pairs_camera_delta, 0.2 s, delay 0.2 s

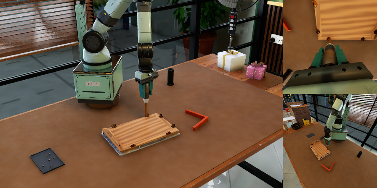R 23 -3 1607, 3 89 45, -76 31 -57, 37. Camera 875, -2 -89 -45

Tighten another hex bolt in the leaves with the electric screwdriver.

position x=+1 y=+3 z=+1 rotation rx=-0.3 ry=+0.0 rz=+0.0 grip=-37
